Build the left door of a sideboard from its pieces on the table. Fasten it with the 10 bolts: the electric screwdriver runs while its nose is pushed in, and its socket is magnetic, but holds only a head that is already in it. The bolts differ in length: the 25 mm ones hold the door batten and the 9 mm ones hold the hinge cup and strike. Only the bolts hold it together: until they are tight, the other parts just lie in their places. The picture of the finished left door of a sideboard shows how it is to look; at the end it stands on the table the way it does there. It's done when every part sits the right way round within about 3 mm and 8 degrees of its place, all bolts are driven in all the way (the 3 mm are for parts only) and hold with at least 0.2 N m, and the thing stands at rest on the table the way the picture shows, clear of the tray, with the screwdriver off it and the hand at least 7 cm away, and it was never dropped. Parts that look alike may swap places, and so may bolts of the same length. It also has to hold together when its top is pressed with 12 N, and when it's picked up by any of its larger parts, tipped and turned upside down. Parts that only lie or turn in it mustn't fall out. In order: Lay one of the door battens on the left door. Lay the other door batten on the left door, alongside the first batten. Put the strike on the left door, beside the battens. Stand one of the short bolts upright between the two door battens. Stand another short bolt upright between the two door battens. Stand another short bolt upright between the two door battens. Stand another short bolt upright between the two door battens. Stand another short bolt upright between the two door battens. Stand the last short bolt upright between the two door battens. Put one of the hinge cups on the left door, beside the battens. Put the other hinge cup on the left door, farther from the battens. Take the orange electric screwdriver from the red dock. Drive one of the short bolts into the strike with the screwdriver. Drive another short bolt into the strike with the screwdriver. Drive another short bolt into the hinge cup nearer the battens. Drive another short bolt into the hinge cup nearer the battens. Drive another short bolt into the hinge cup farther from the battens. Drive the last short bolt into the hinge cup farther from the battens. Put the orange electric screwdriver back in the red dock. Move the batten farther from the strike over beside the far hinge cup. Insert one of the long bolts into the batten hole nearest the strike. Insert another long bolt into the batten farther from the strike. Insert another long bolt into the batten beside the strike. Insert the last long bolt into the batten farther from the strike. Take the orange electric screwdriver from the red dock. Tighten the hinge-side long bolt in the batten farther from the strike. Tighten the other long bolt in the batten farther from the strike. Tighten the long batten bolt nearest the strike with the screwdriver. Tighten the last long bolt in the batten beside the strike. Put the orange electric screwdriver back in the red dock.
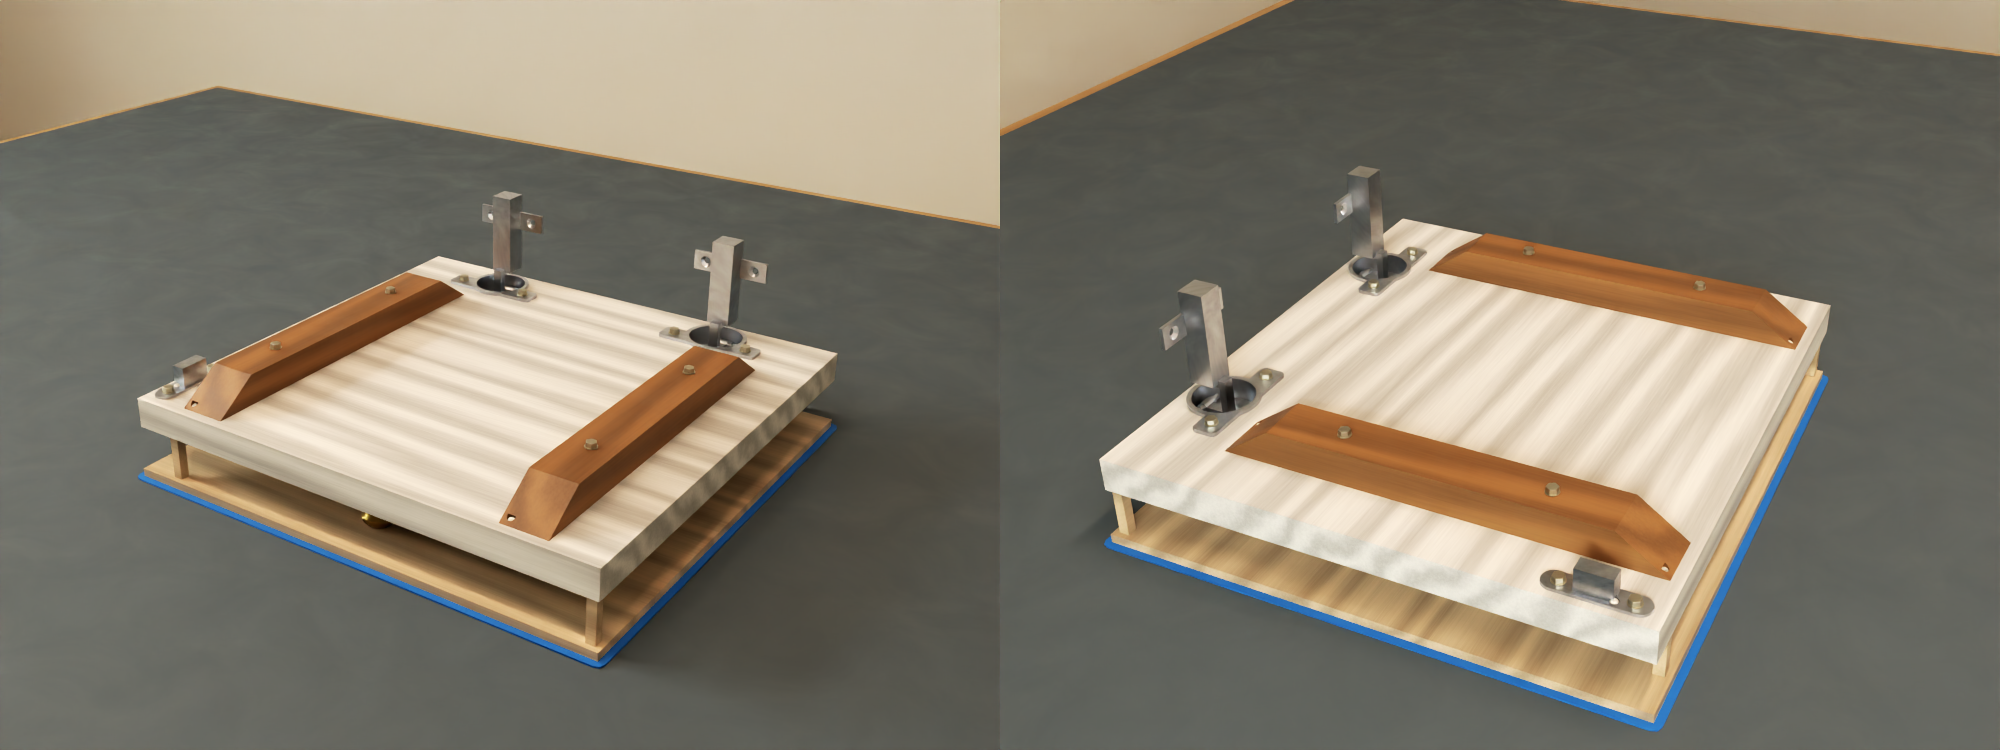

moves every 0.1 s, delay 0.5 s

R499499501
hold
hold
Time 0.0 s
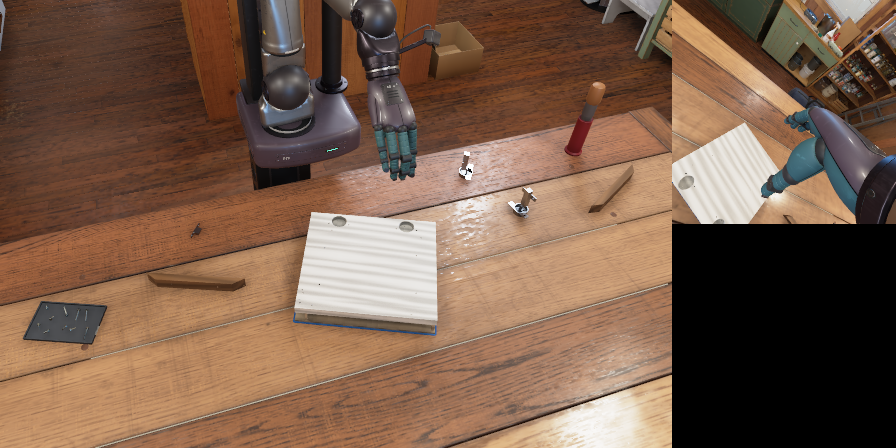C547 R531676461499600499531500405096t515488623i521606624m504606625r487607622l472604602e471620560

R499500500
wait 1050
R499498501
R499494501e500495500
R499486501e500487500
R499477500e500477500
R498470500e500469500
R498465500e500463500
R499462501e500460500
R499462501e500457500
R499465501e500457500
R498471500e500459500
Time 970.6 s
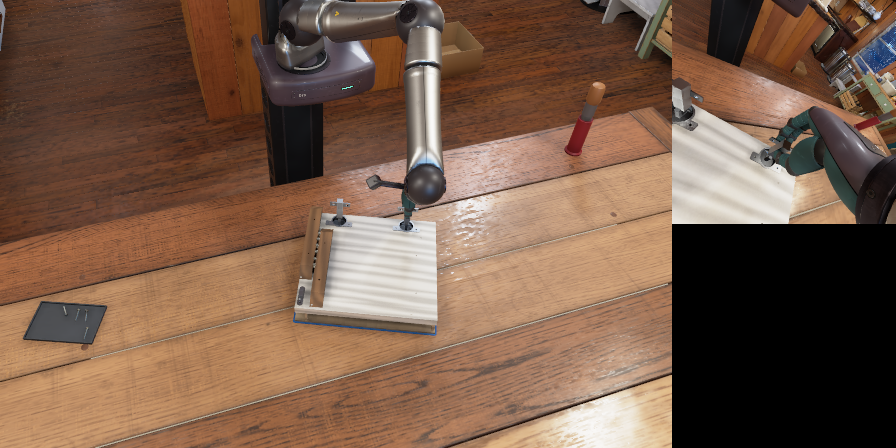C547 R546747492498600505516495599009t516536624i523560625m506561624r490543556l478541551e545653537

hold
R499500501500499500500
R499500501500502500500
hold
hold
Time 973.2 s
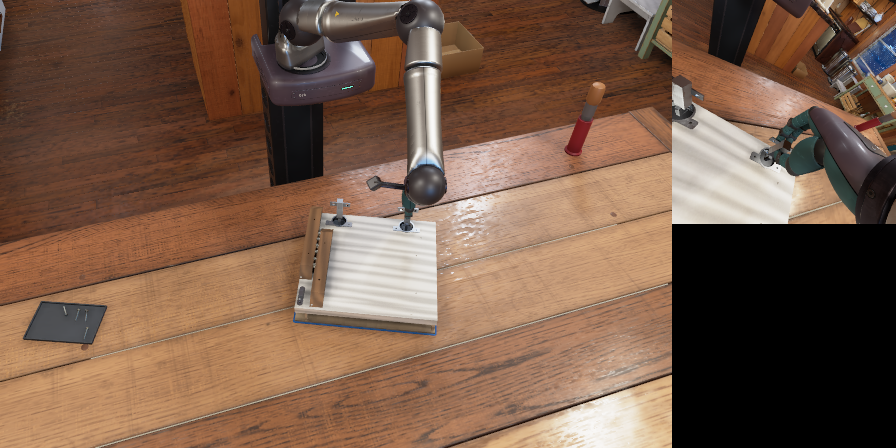C547 R546747491499600505512495599009t515536624i523559625m506561624r490543556l478541551e545654537

hold
hold
hold
hold
hold
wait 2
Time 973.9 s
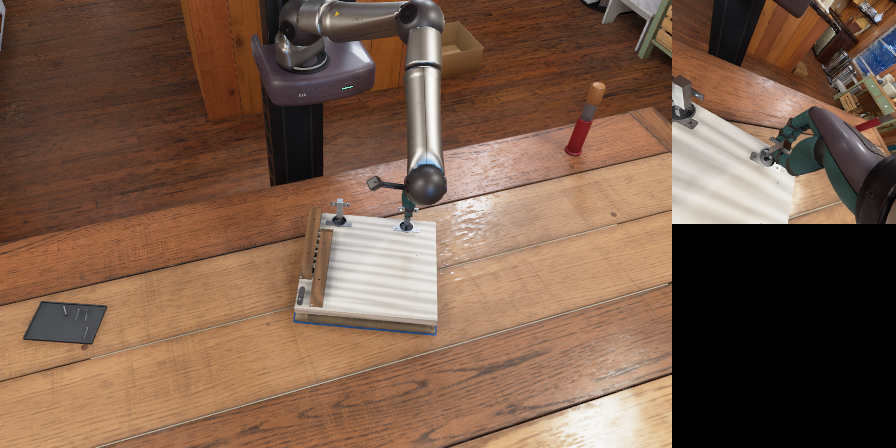C547 R546747491499600505512495599009t516536624i523560625m506561624r490543556l478541551e545654537

hold
hold
Rm500495498
hold
hold
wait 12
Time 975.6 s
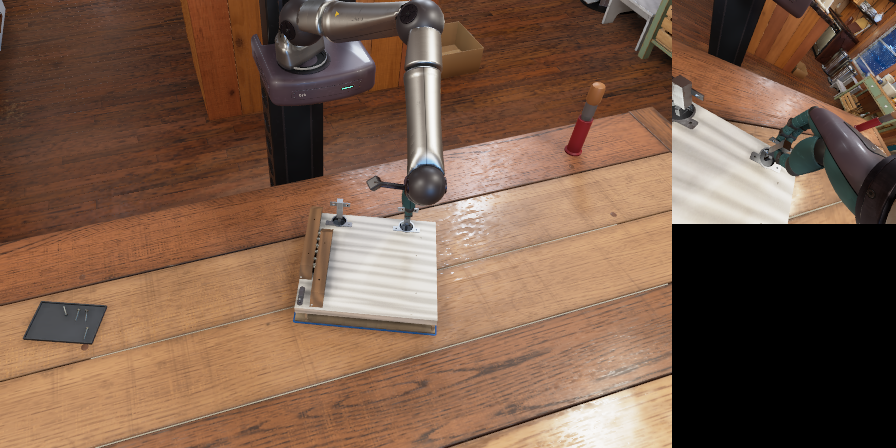C547 R546747491499600505512495599009t516536624i523560625m506561624r490543556l478541551e545654537

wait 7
Rt502510496i500494498m500496498
Rt501504499i500498499m500499499
Rt500499500i500501500m500501500
Rt500497500i499503500m500503500
Rt500495500i499505500m500505500
Rt500489500i500510500m500509500r500500503l500500503
Ri501507500m500506501r500499504l500499503
Rt499493501r500498507l501498506
Rr500499504l500499504
Rr500501504l500500503
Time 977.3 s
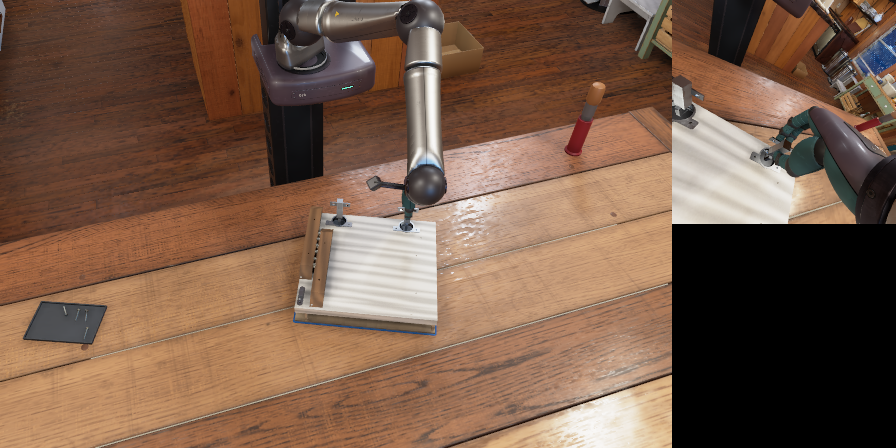C547 R546748491498600505512495599015t516533624i523563625m506564624r490543556l478541551e545654537

R499498500r500500502l500500502
R499494500r500500502
R499487500
R499477501r500499501l500500501
R499469501r500499501
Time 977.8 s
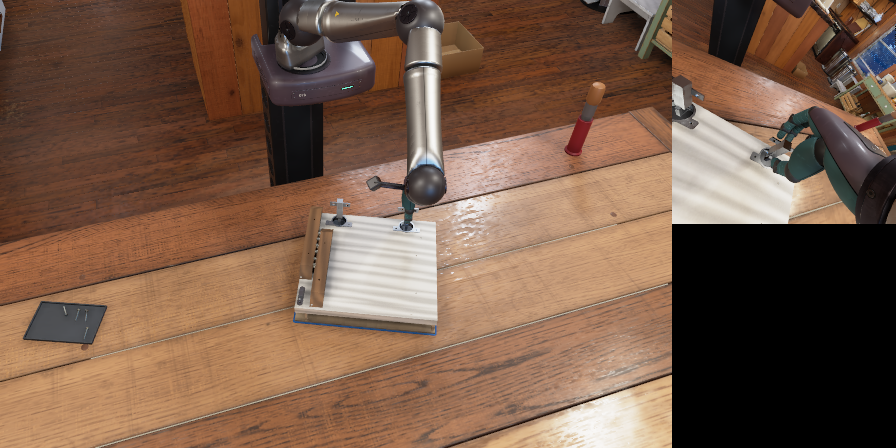C547 R546748491498600505512495599032t515523625i524570625m506570625r490542563l478540557e545654537

R499468500
R499473500r500500501l501499501
R499483500
hold
hold
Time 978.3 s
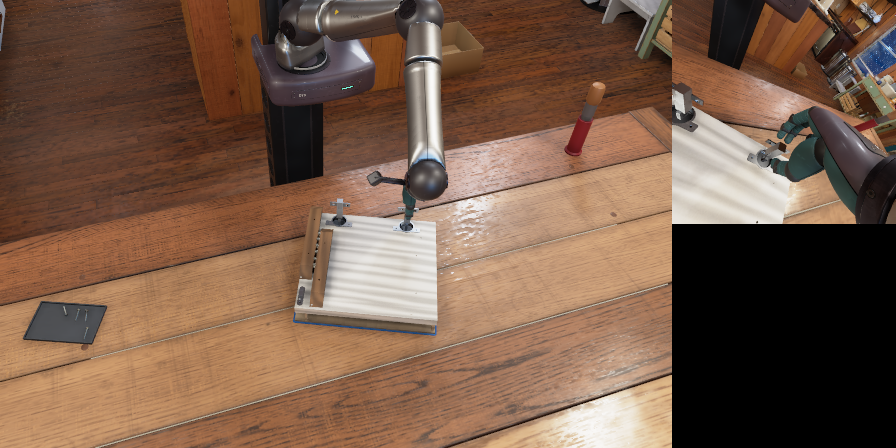C547 R546740491499600505512495599032t515523625i524570625m506570625r490540565l478540559e545650538

hold
hold
hold
hold
hold
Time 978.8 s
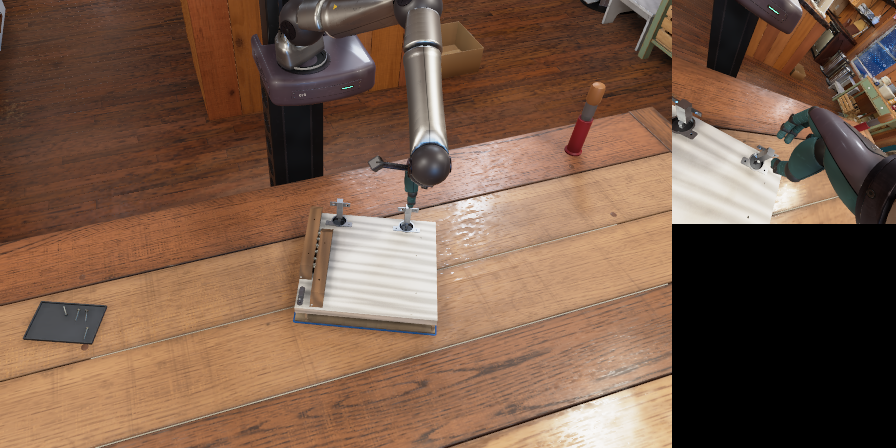C547 R546734491498600505512495599032t515523625i524570625m506570625r490540566l479539560e544646540

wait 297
R498494501
R498489501
R498485500
R498486500
R499490500
R499494501
hold
hold
hold
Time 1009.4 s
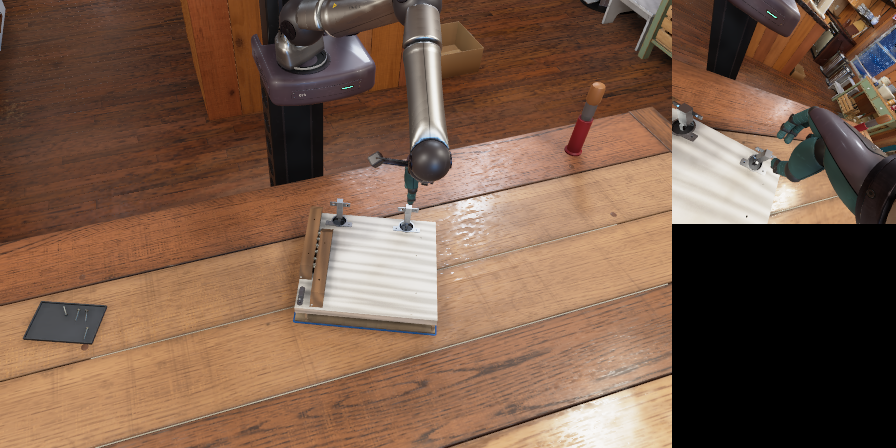C547 R546730491498600505512495599032t515523625i524570625m506570625r490540566l479539560e543644541

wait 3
Ri500501501
Rt500496501i500507502m500503501r500499501
Rt500484502i499518503m500513502r500499516l501498506
Rt500473500i498525500m499523502r498512541l500502528
Rt500470498i497524498m498529500r496545553l496527546
Rt500479496i498519496m498523498r496565538l492562536
Rm498514497r499554514l491560516
Rm499506499r501523500l496539497
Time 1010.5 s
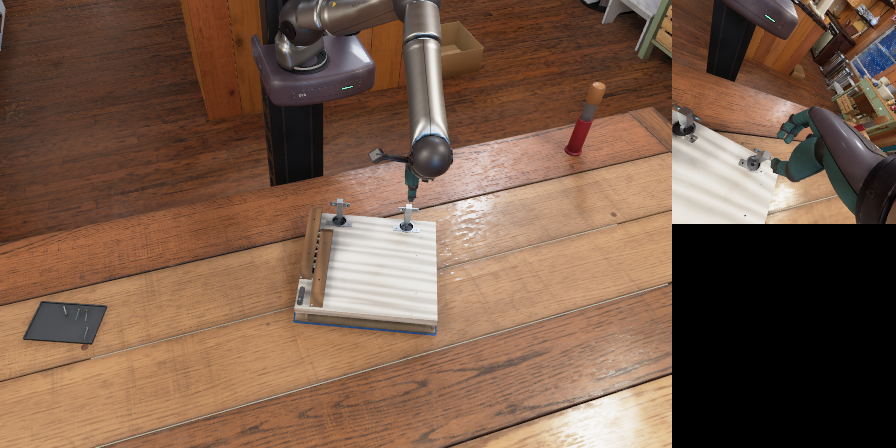C547 R546729491498600505512495599043t515518626i524578628m506574626r490539570l479538561e543644541

Rt500499500r501509498l500514494
Rm500501500l501505497
hold
hold
hold
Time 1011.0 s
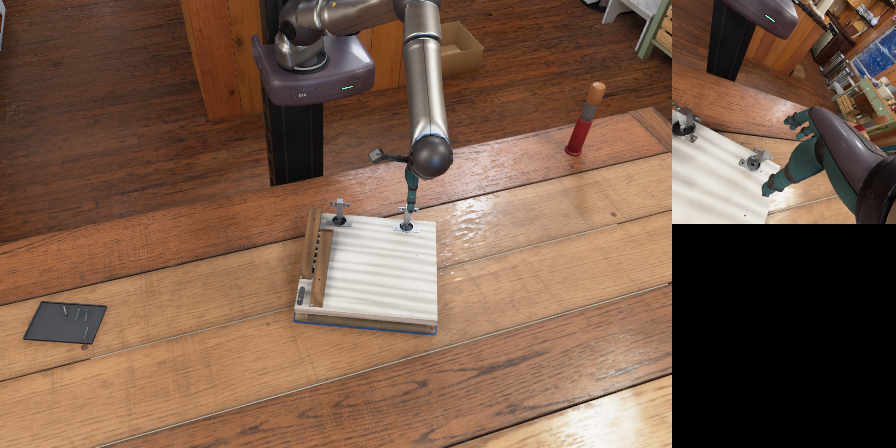C547 R546729491498600505512495599096t515489623i521605624m504605625r487601623l471596606e543644541

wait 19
R498497500
R499491500
R502484502499500499500
R508477507499500497500
R516475515498499493500e492473515
R524479525496497487500
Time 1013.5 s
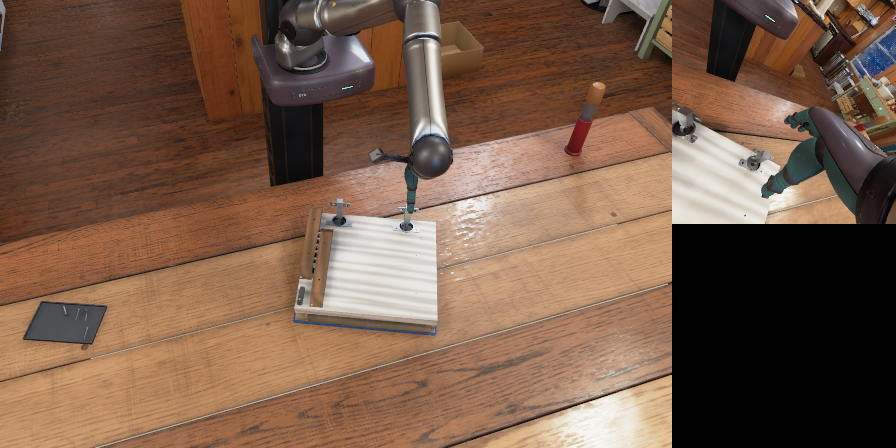C547 R546729491498600505512495599096t515488623i521605624m504607625r487606621l472601604e543644541

R531486533494496482500
R534492539493495480500
R536497541493496479500
R537501542493496478500
R538504542492497478500
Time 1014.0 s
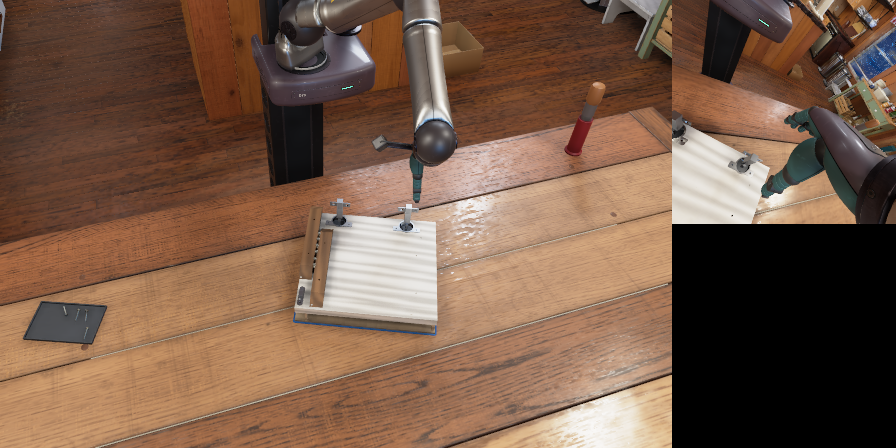C547 R551721495506600503510497599096t515488623i521605624m504606625r487606621l472601604e541635546

R538505543492498478500
R540505545492499478500
R542506547492499478500
R544506547492500478500
R545507546492501479500
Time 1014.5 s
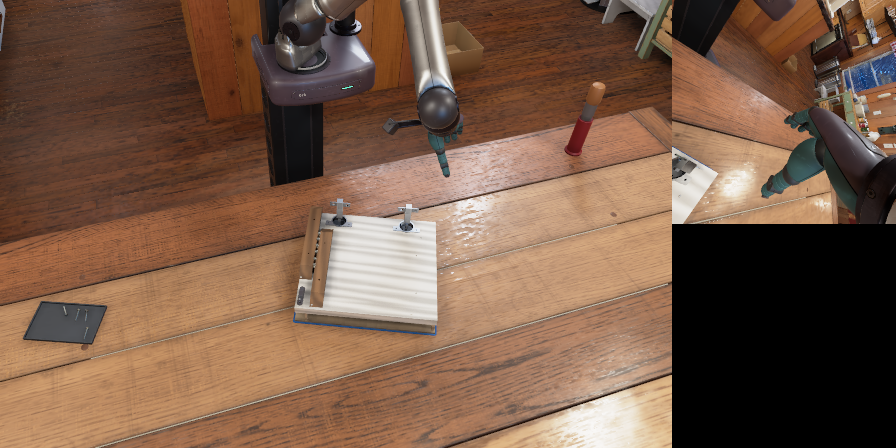C547 R568720512537593494504505600096t515488623i521605624m504607625r487606621l472601604e538622561

R545507545493501479500
R545509545493502479500e505500516
R545509545493503480500
R545509545493504480500
R547508546493504481500
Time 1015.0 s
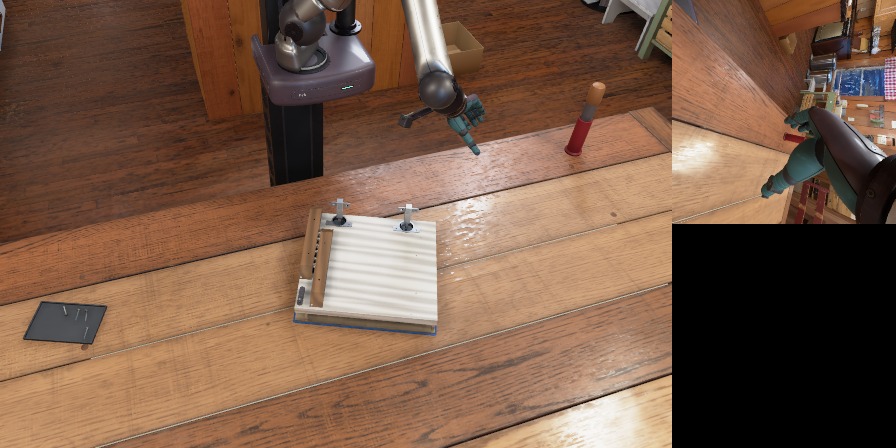C547 R588722532565575484507515599096t515488623i521605624m504607625r487606621l472601604e534615571

R547508545494504481500e520515518
R548509545494505482500
R549509545495506482500
R550509544495507482500
R551509543496507483500
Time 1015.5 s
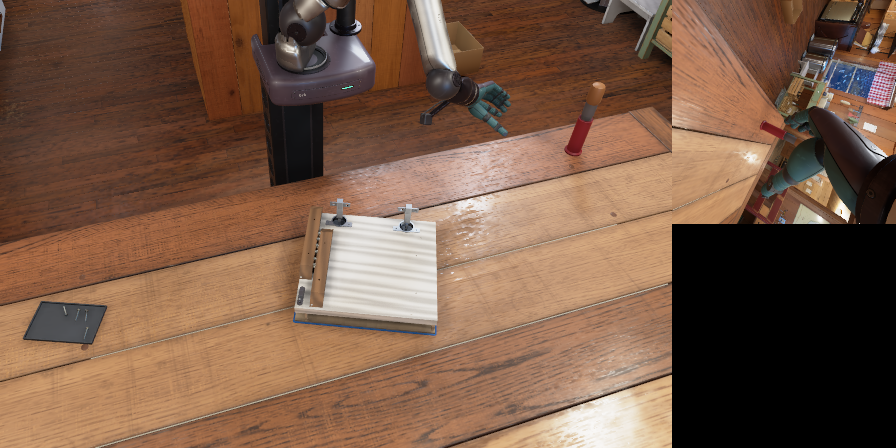C547 R612725553584548474518522596096t515488623i521605624m504607625r487606621l472601604e537616578

R552509541496507483500
R553508539497507484500
R552508534498507486500
R550506526499505489500
R544505516499504492500
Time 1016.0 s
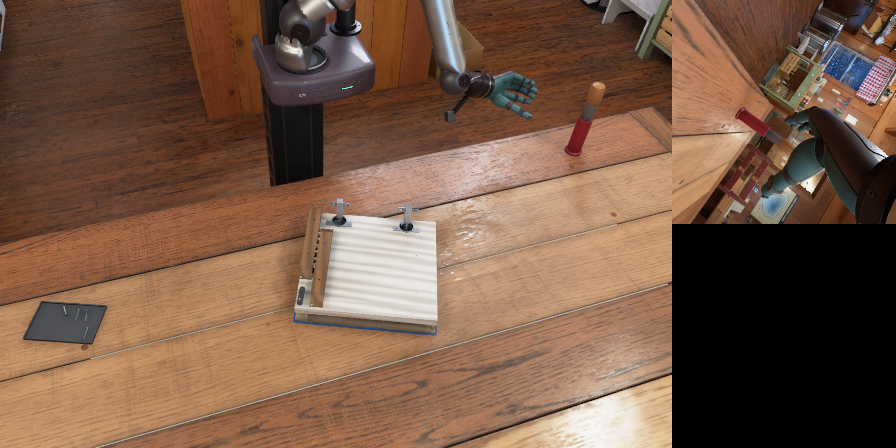C547 R631728570590526464531522593096t515488623i521605624m504607625r487606621l472601604e548626588

R534503505
R525501498
R518500493
R515500492
R513500493
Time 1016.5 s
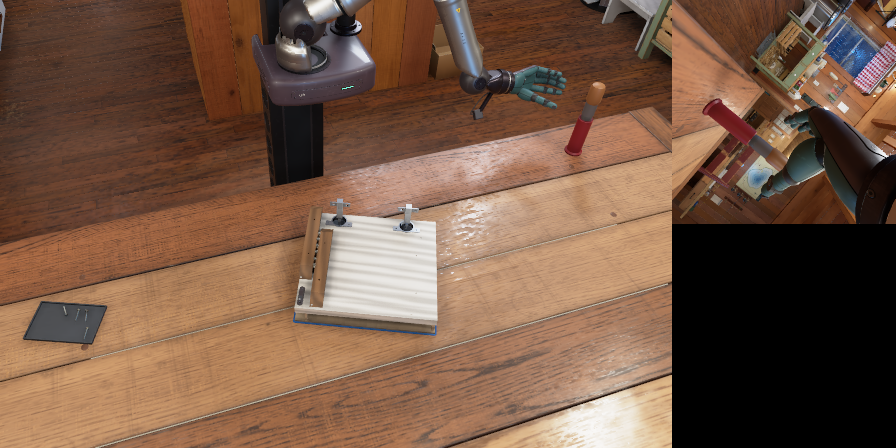C547 R653731583589509455543518588096t515488623i521605624m504607625r487606621l472601604e557640597

R513501493
R513500492
R511499493
R506499496
hold
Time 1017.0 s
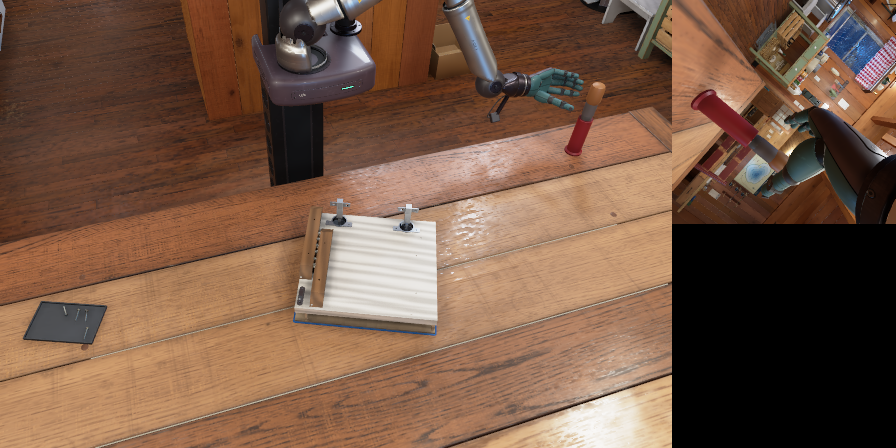C547 R663732581589507454544518588096t515488623i521605624m504607625r487606621l472601604e560645596

hold
hold
hold
hold
hold
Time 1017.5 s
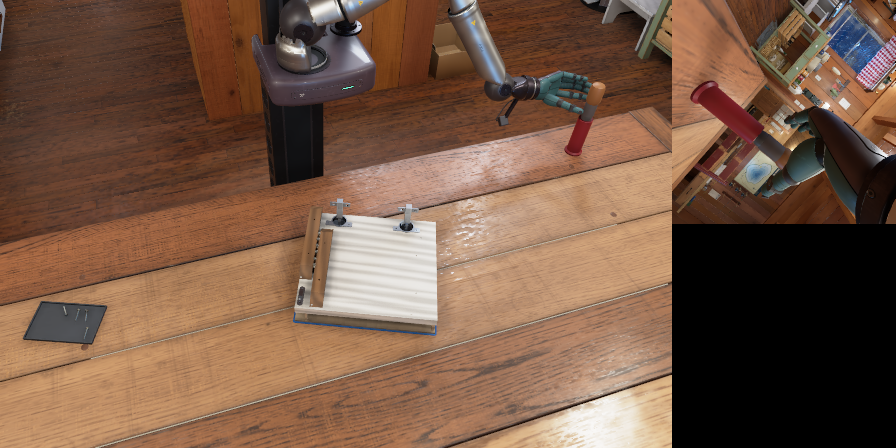C547 R667732579589507454544518588096t515488623i521605624m504607625r487606621l472601604e561648594

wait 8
R499499500
R504499497
R512500491
R521501485
R529501481
R530501482
R528500484
R523500487
R519500490
R513499493
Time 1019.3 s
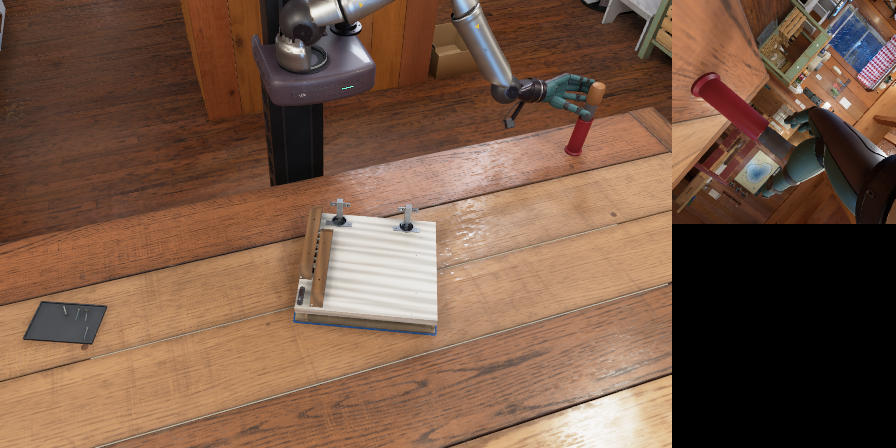C547 R673733575589507454544518588096t515488623i521605624m504607625r487606621l472601604e563652591

hold
hold
hold
hold
hold
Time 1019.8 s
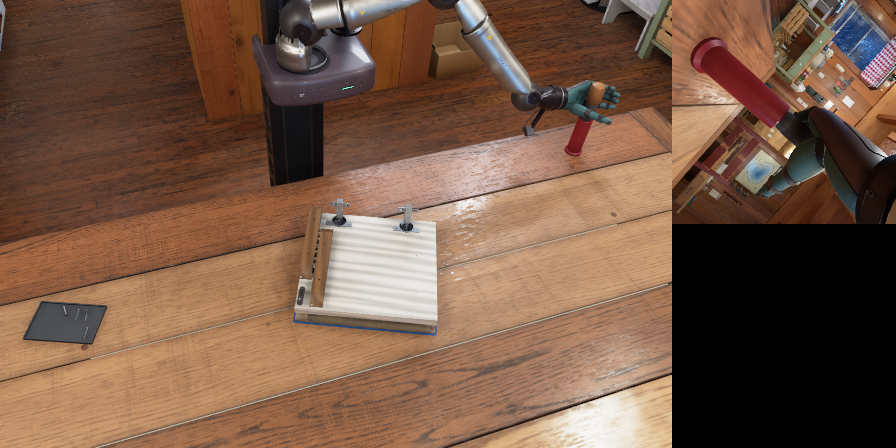C547 R684733569589507454544518588096t515488623i521605624m504607625r487606621l472601604e566659587

R499499500
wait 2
Rt502505501i500489503m500497500
Rt508522504i500457497m500478498r500486502l499500500
Rt514549498i499436471m501441475r501449490l502473506
Rt514566483i500450444m501440452r503432462l506442491
Rt510555477i499480446m500461444r503450439l507438460
Rt506527483i500501467r502480452l506465447
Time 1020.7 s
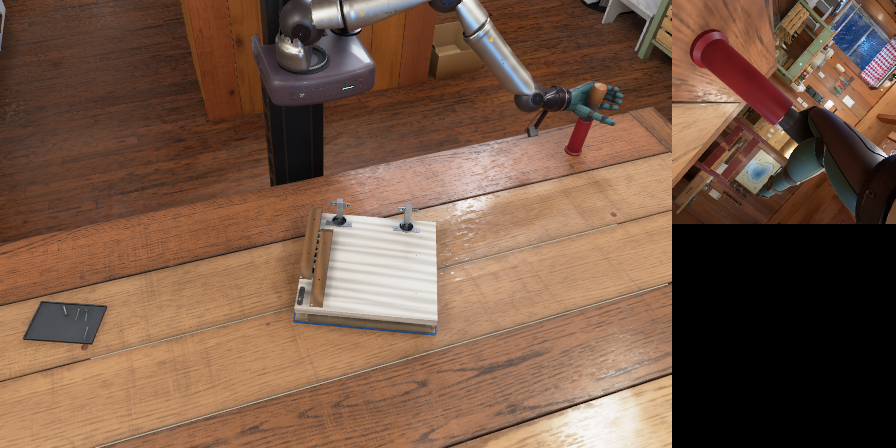C547 R684733569589507454544518588096t515489623i521603625m504606625r487606621l472601604e566660586

Rt503510491i500502488m501499487
Rt502506493i500503490m501500491r500501485l498503479
Ri500504490m500500490r500502484l499504478
Rt500503498i500504489m500501488r500503482l499506477
Rt500502499i500505489m500501487r500505481
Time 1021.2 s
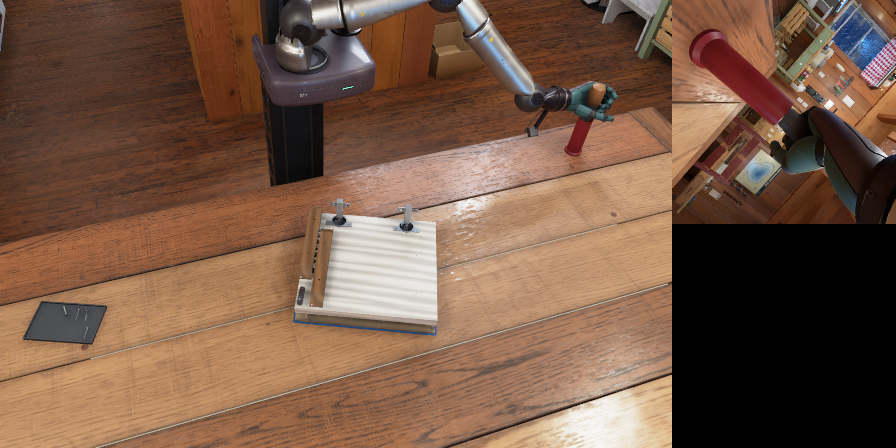C547 R685733569589506454544518588000t532557610i520539575m505540577r490536577l480537582e566660586

Ri500506488m500502486r499506480l498507477
R496495502501499501500t500503498i500507488m500503486r499507479l498508476
R496489502i500507487m500503485r499507478
R496477503m500504484r499510477l499508475
R497466503i500507487m500505483r499510478
